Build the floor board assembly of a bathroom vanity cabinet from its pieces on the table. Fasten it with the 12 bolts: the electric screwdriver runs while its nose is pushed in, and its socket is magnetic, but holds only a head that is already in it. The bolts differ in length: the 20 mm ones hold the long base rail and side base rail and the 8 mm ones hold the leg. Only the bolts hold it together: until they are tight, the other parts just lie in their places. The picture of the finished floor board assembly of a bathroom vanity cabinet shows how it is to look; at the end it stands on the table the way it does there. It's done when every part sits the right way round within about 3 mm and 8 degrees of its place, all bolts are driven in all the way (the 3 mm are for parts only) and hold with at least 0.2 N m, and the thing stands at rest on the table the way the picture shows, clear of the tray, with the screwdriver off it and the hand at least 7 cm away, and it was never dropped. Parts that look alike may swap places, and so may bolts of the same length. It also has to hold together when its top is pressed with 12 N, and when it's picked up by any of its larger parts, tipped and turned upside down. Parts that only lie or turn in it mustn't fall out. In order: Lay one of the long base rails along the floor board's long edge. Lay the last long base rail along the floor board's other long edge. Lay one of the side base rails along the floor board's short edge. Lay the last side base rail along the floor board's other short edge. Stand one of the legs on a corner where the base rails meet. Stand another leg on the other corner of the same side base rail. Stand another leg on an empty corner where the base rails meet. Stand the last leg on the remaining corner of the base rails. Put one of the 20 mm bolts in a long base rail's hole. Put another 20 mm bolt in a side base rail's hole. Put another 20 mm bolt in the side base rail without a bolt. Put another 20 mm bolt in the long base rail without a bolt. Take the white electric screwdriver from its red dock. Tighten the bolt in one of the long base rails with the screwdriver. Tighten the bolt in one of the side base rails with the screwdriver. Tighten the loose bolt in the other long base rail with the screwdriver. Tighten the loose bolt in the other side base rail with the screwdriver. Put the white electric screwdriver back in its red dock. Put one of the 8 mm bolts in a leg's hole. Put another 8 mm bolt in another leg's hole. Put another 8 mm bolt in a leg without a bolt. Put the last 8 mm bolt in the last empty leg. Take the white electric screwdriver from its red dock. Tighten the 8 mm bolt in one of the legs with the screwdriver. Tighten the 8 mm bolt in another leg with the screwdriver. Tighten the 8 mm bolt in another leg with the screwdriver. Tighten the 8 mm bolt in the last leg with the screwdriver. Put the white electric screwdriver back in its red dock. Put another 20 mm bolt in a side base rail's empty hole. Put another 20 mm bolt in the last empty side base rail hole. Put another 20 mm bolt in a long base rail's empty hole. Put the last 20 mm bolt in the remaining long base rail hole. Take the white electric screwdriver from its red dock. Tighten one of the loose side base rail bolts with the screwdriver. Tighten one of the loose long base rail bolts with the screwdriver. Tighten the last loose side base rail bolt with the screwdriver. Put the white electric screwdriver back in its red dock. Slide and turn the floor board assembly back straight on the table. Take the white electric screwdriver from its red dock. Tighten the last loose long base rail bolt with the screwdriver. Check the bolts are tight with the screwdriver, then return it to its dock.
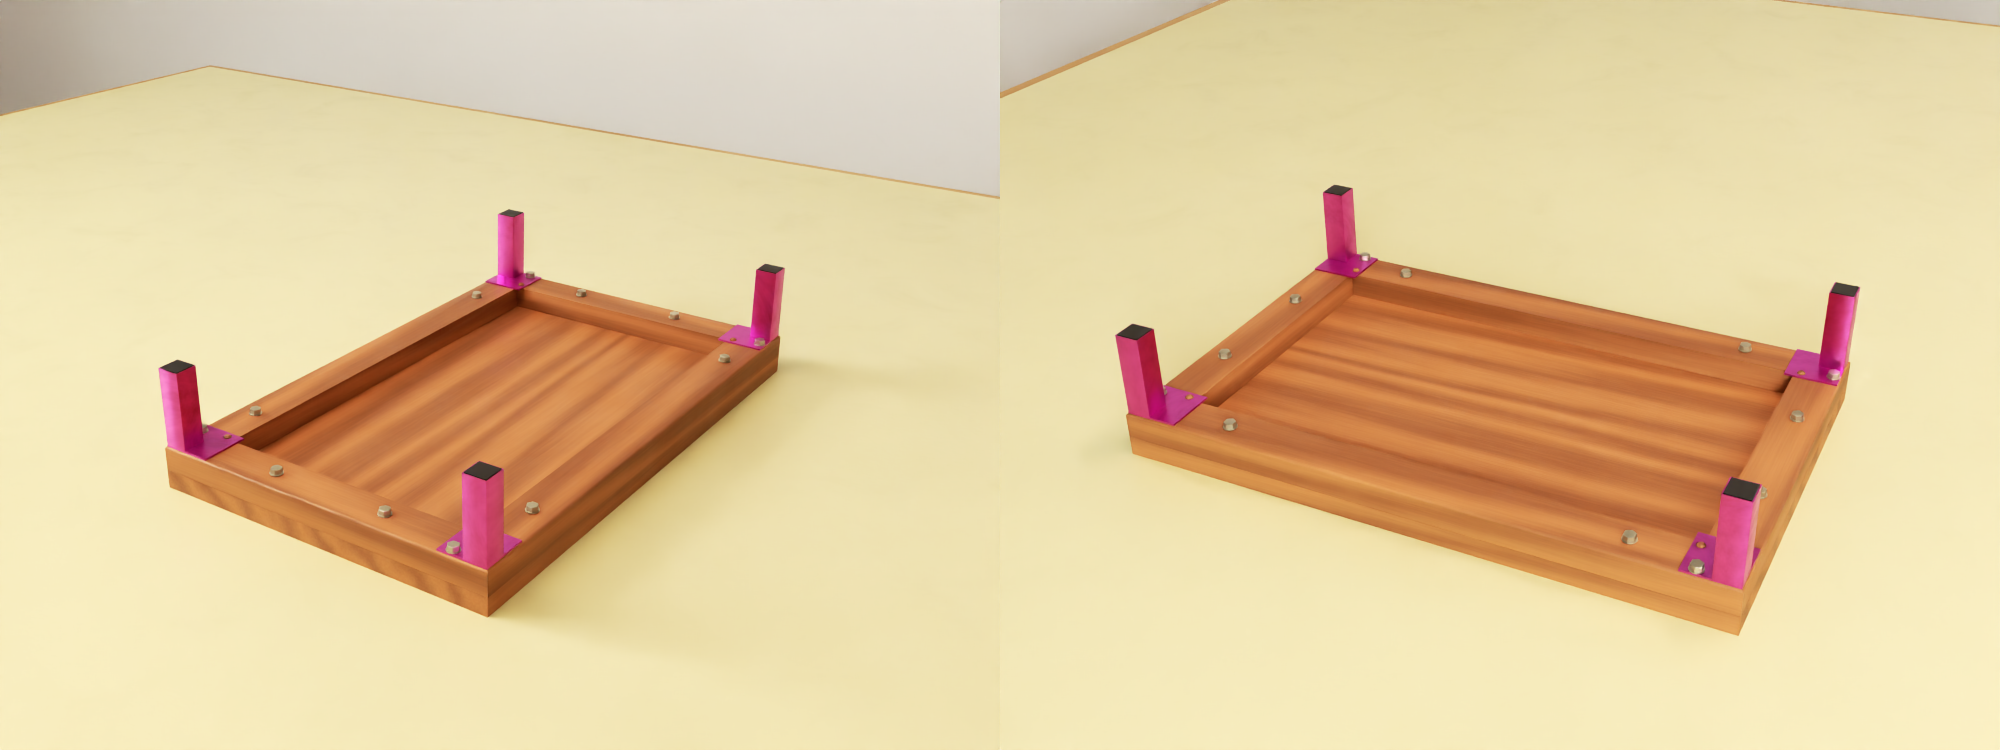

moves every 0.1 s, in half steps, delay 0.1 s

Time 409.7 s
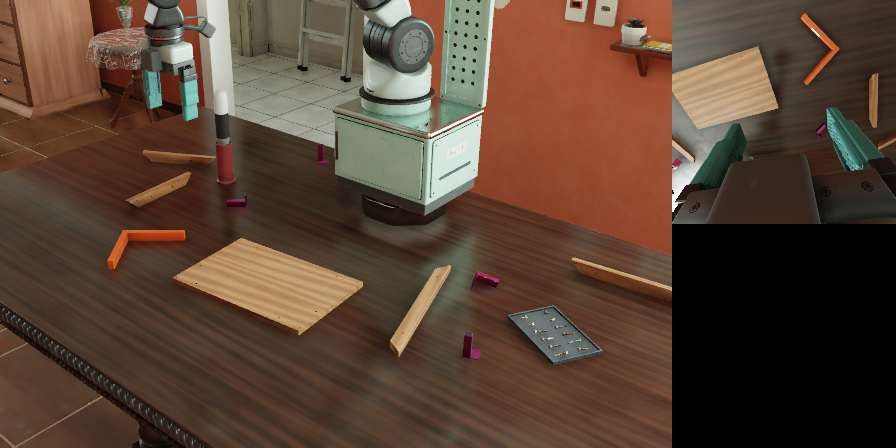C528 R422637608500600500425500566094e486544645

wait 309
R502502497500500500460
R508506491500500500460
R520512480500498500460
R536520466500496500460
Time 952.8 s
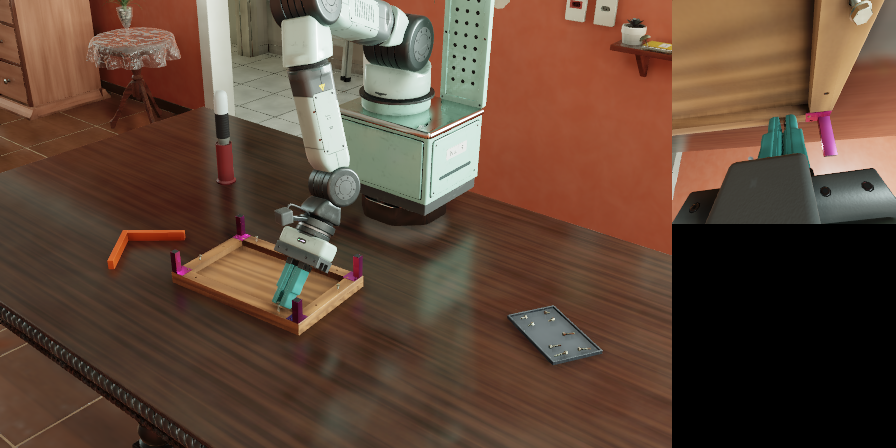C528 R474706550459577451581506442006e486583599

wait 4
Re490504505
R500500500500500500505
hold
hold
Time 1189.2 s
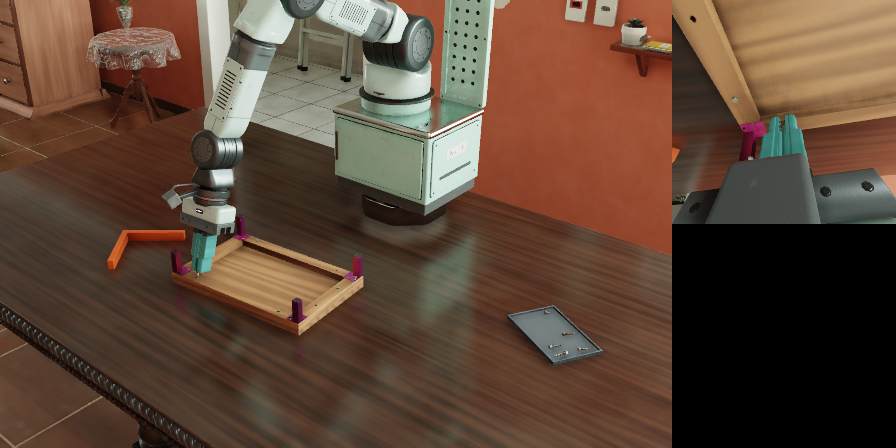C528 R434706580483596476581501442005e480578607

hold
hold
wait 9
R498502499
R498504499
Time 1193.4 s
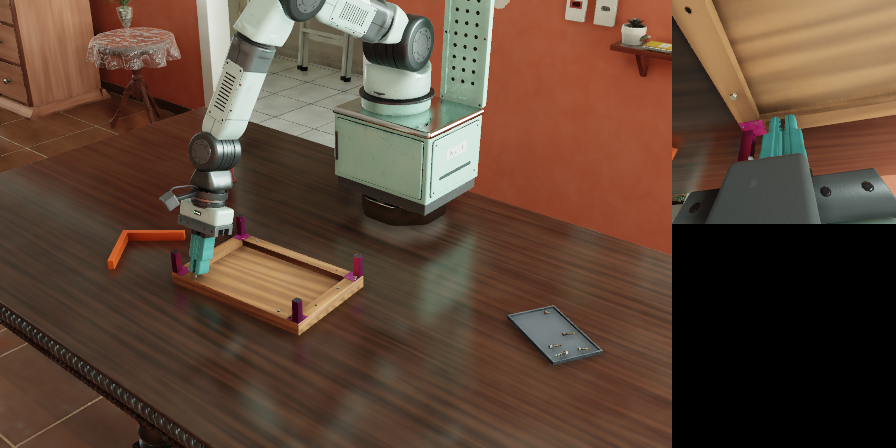C528 R433706580483596477582501442005e480579606

R500500500503494495500
hold
hold
hold
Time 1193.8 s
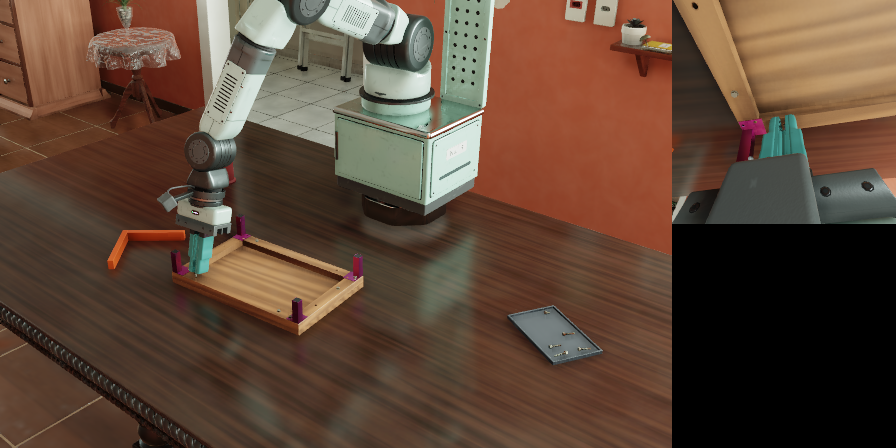C528 R433706580486596478583500445005e481580604

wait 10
R500502500
hold
hold
hold
R500502500
hold
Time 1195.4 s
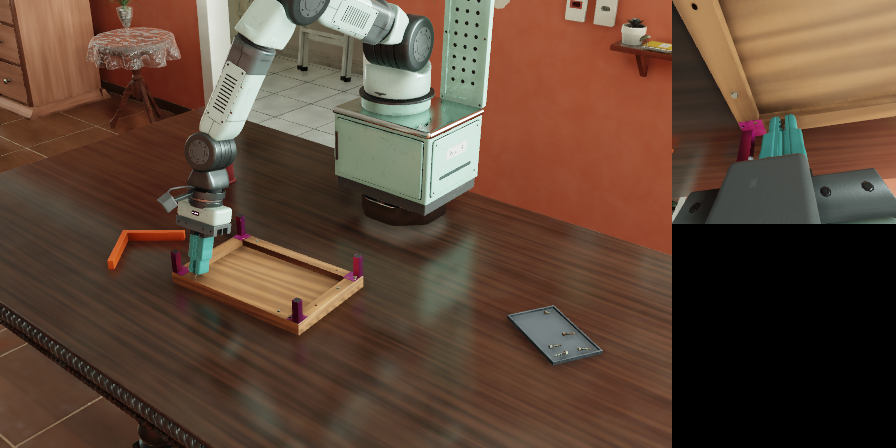C528 R433706580486596478583499444005e481580604

hold
hold
R500502500
hold
R500502500
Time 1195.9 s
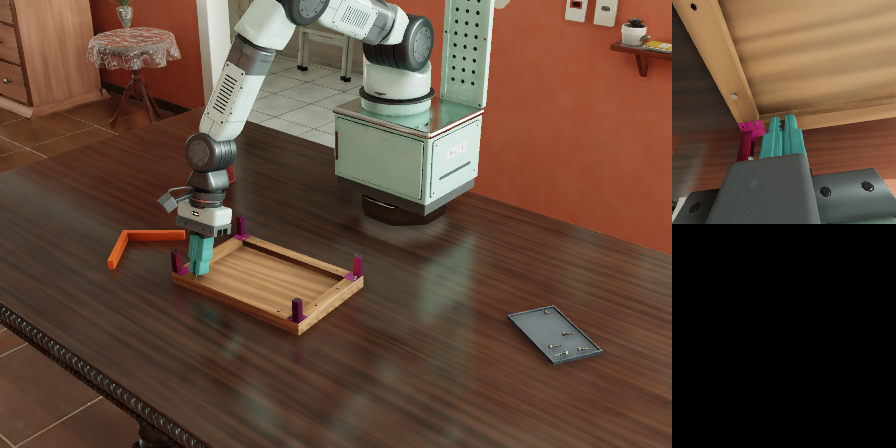C528 R433707580486596478583499444005e481580604

hold
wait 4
Re480494520
R500500500500500500514
R500500500500500500506
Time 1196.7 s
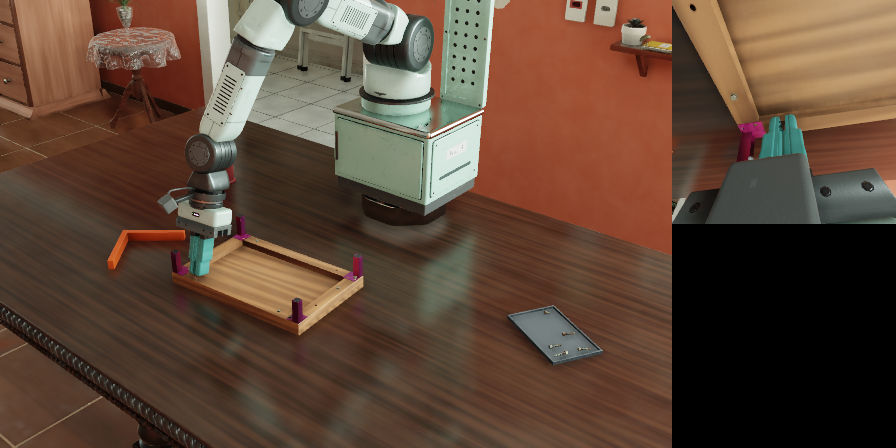C528 R433707580486596478583500445005e479580606

R500500500500500500500
hold
hold
hold
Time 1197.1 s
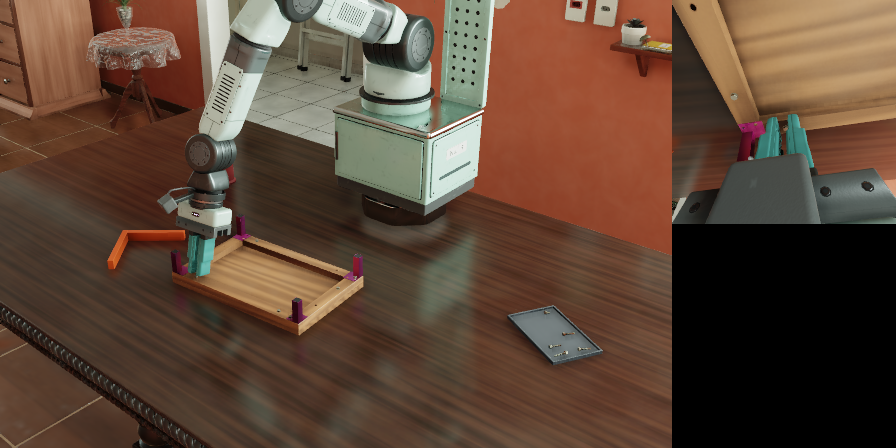C528 R433707580485596478583500444011e478579607

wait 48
R500502500504500498500
R500502500509502494500
R503502499518504488500
R502500501525504483500
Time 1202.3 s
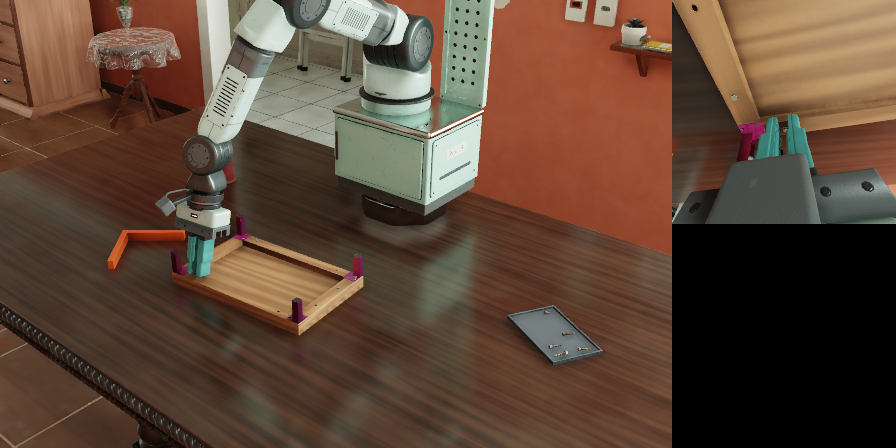C528 R433707580488598482583499444011e481581604

R503502502527504484500
R501502503522504488500
R502504501514502493500
hold
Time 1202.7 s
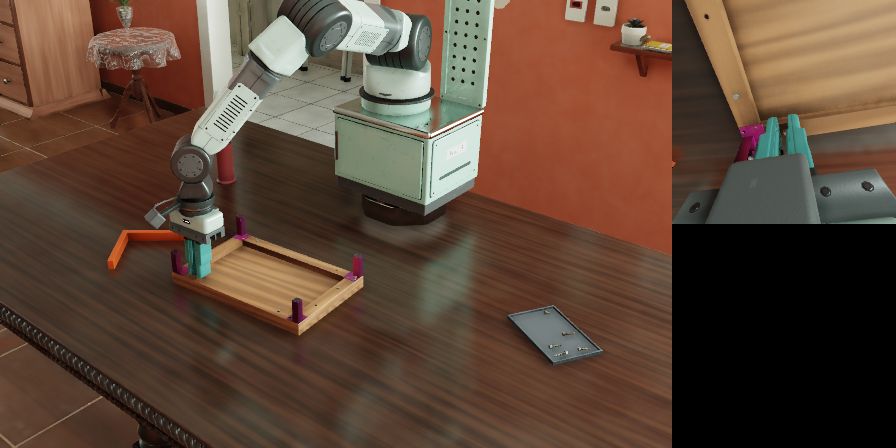C528 R433708580498600499581501441011e490590594

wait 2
R500500500500500500497
hold
R500502500500500500506
R500502500500500500497
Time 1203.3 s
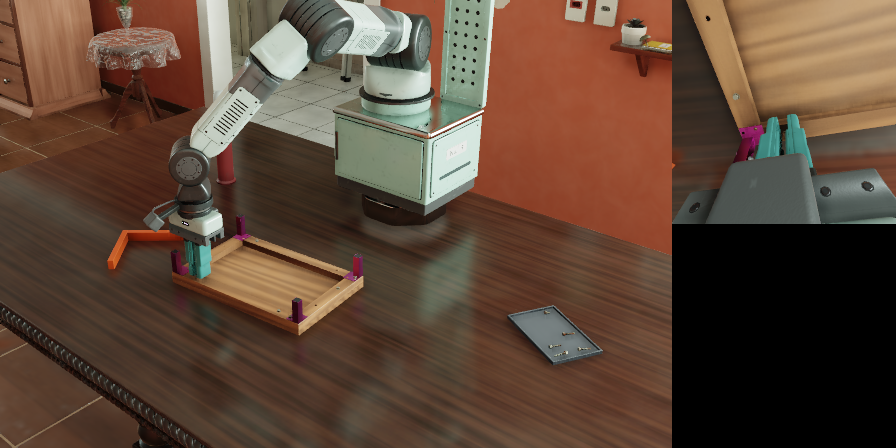C528 R433708580499600500581501441006e490592593

R500500500
R500498500500500500497
hold
hold
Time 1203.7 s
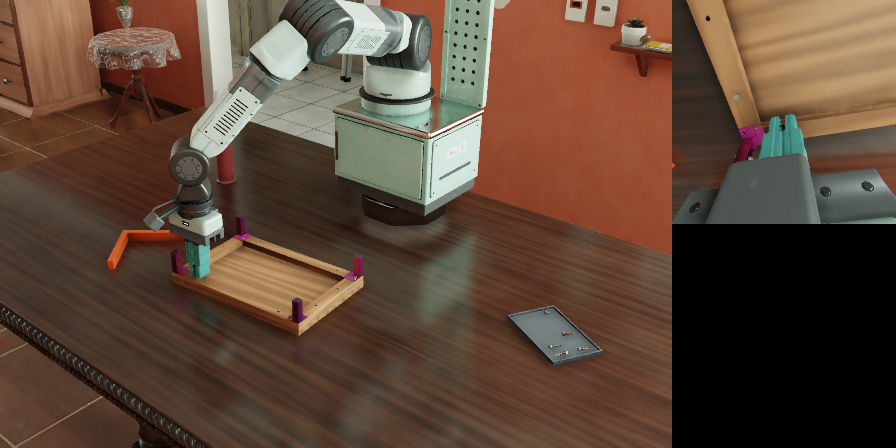C528 R433708580499600500581501441005e490592593

hold
R500500500500500500506
hold
hold
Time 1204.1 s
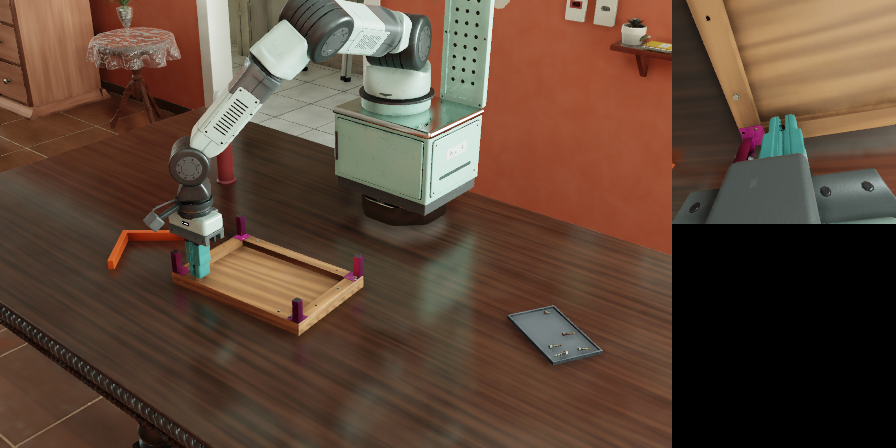C528 R433708580499600500581501441005e490592593

hold
hold
hold
hold
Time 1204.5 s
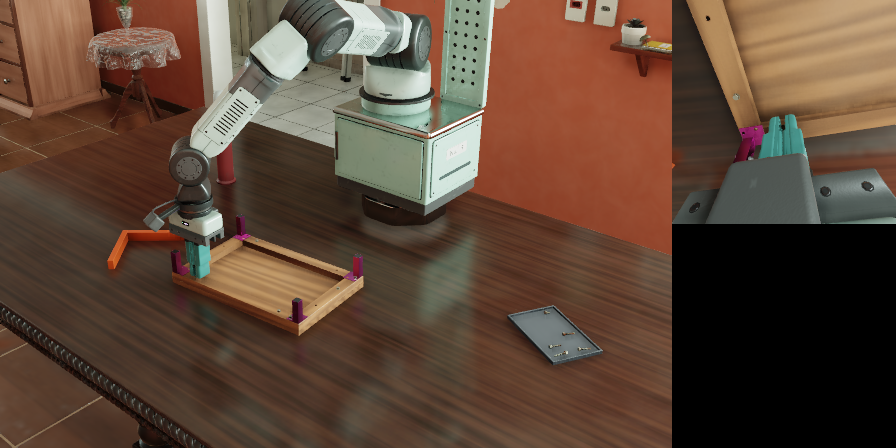C528 R433708580499600500581501441005e490592593

hold
hold
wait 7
R500496500
R500490500
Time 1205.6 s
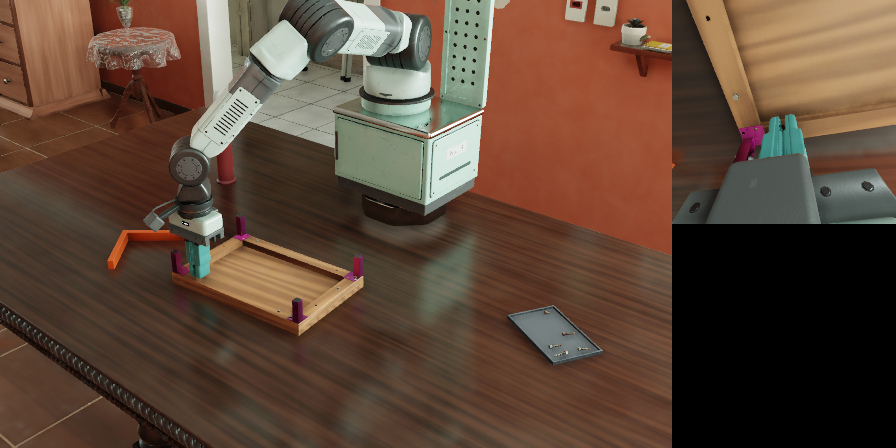C528 R433708580499600500581501441005e490592593

R501484498
R502486501
R501492503
R501496510
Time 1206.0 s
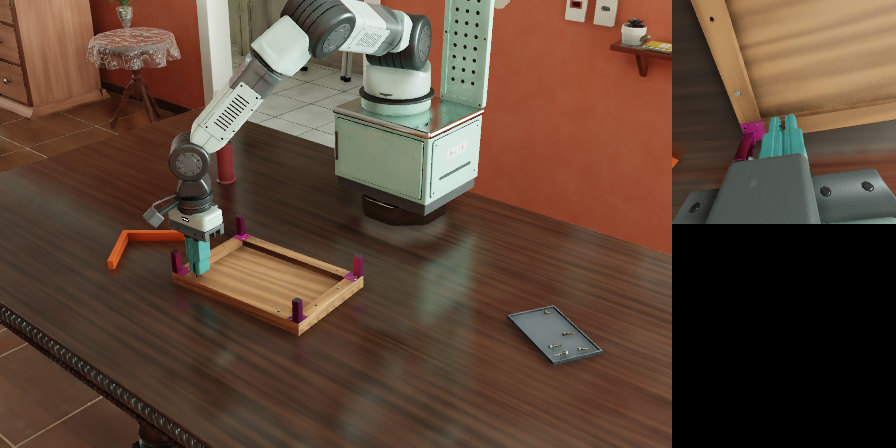C528 R433705580499600500581501441005e491590593

R501496517
R497498527
R490500534501500498500
R481500540
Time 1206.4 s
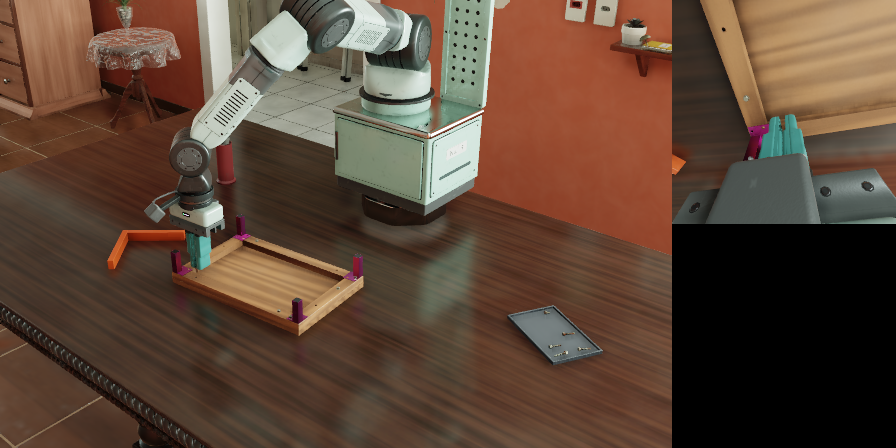C528 R433705583499600500581501441005e490588594

R471498536
R468498531
R470498524
R477498514499500502500
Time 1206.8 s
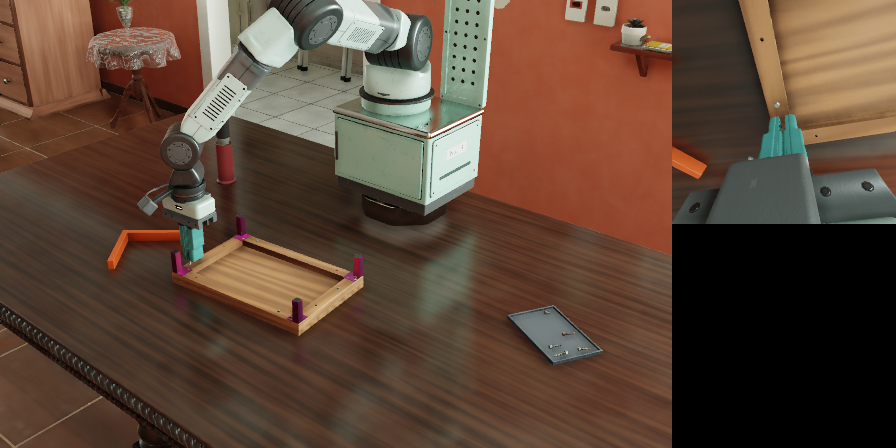C528 R428705591500600501581501441005e485588597

R486498507
R493500503
hold
hold
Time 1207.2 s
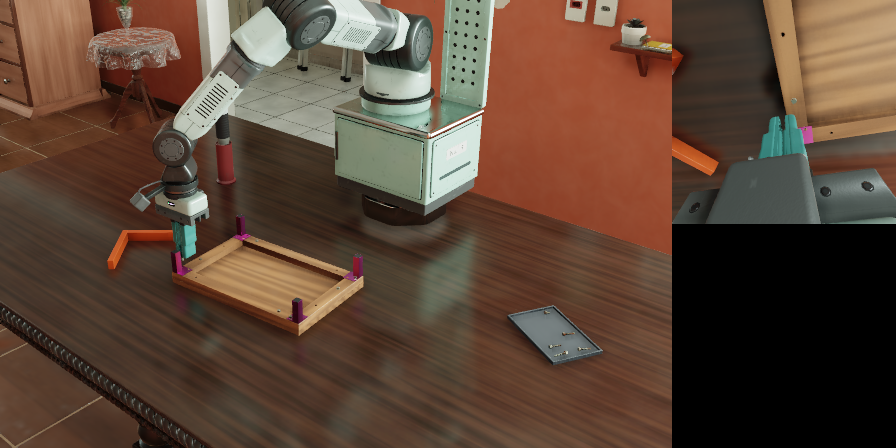C528 R425704593499600500581501441005e483588599

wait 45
R499500497
hold
R499502494498498499500
R500502493
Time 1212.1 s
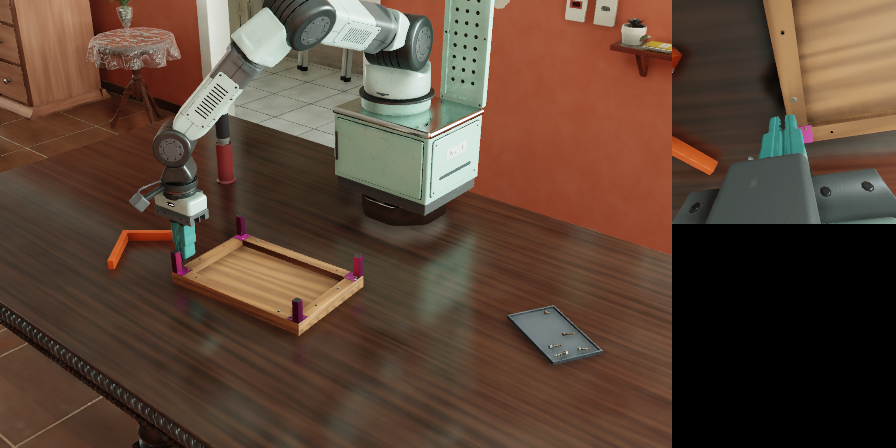C528 R425704592499600500581501441005e483589598

R500502493
R501502491501498498500
R500504493
R500504493
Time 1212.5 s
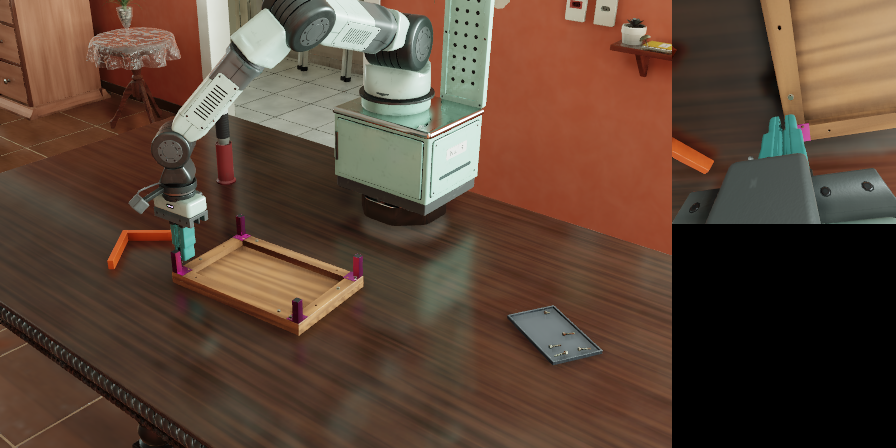C528 R425705591500600500582500442005e483589598

R500502493498500499500
R501502491
R499502494498498499500
hold
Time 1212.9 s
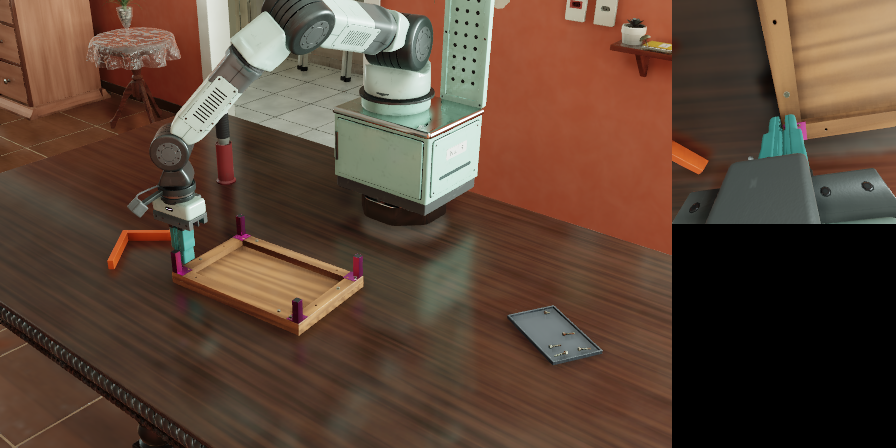C528 R425705589501600500582499443005e482591598

hold
hold
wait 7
R501498498501504498500
R501498498501506498500
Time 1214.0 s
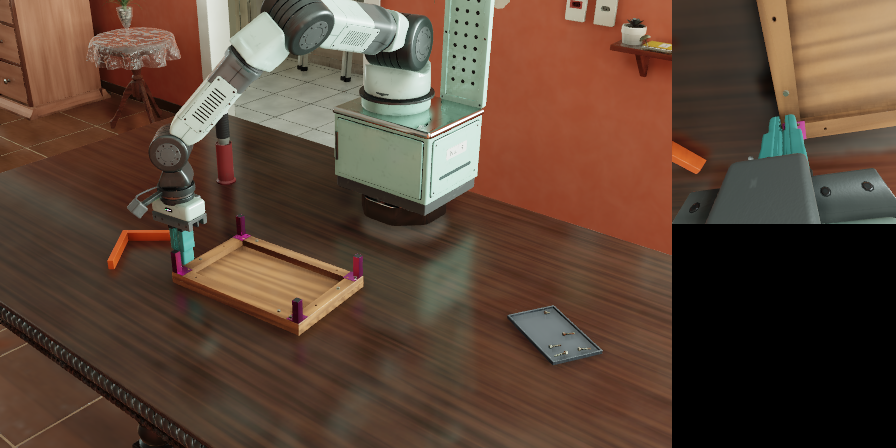C528 R425706589501600499582499443005e482591598

R501500498501504498500
hold
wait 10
R500498500500498500500
R500498500497496501500
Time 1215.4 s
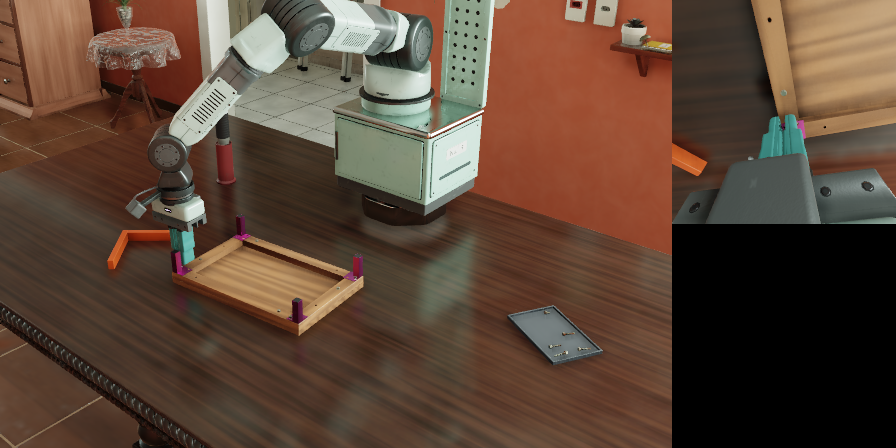C528 R425705589502600500581498441005e482591598

R499500502497494501500
hold
R500500500498498499500
hold
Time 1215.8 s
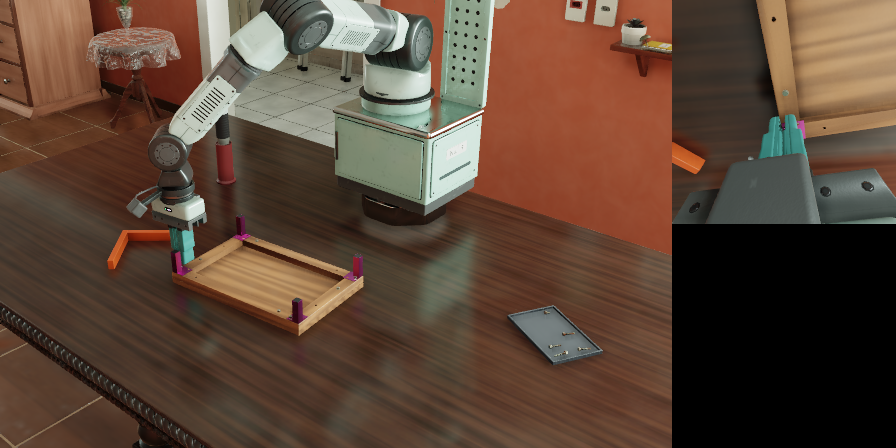C528 R425705589502600499583498444005e482591598

hold
R500500500
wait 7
R500502500
R500504500
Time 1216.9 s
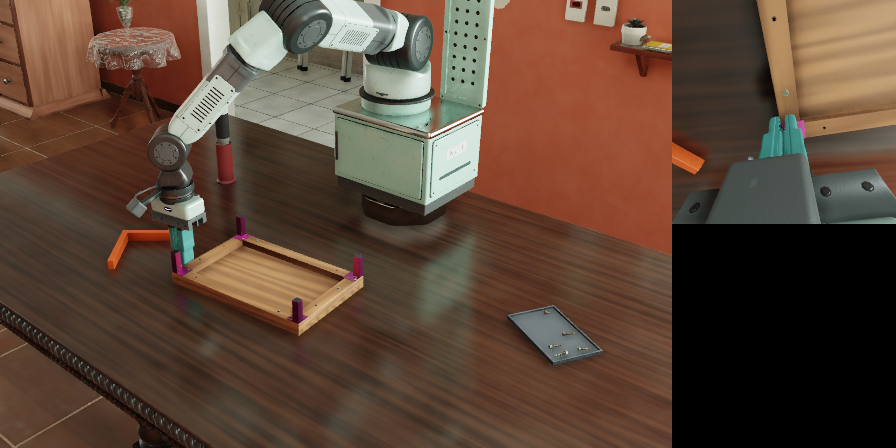C528 R425705589502600498583497444005e481590599

R500506500
hold
R500504500
R500504500
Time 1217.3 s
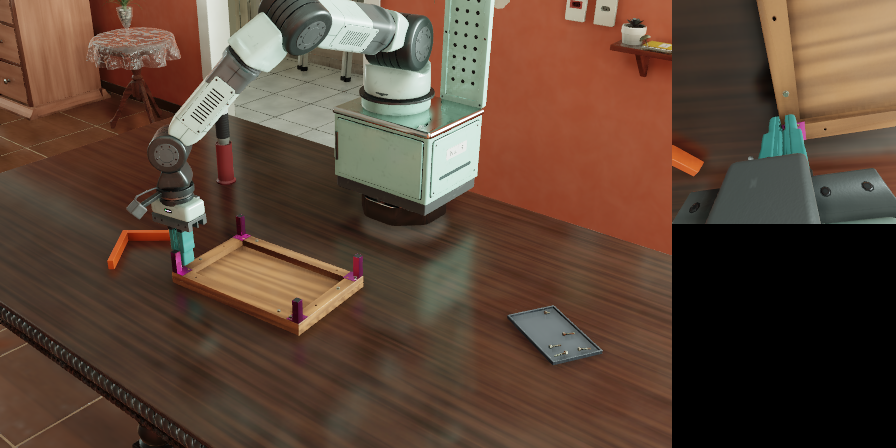C528 R425706589502600498583497444005e481591599

R500504500
R500504500
R500506500
R500506500
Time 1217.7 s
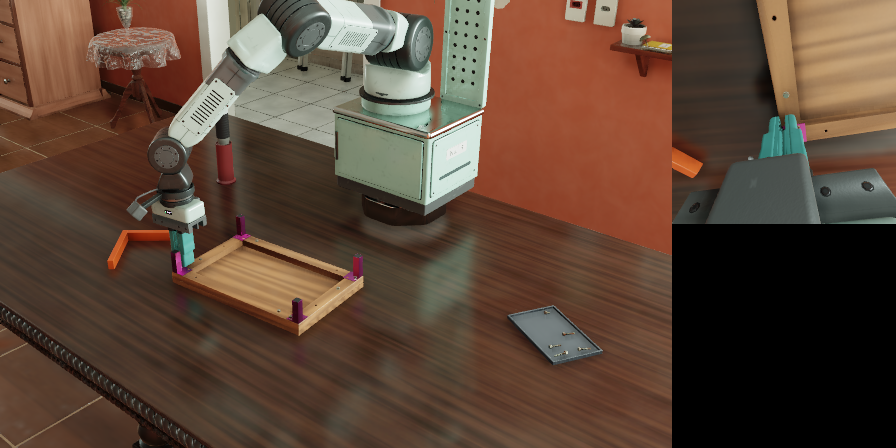C528 R425707589502600498583497444005e481591599

R500500500
hold
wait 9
R500500500500500500514
R500500500500500500506
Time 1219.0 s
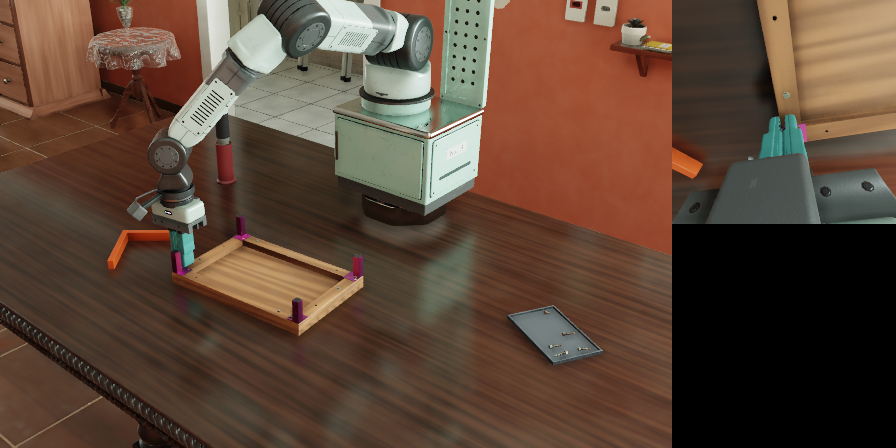C528 R425707589502600498583497444005e481592599

hold
hold
hold
hold
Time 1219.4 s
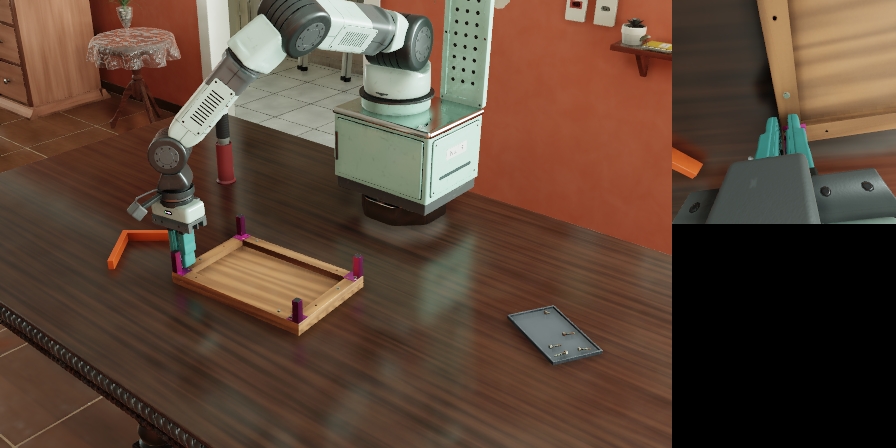C528 R425707589502600498583497444011e481592599

hold
hold
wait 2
R500498500
R500494500
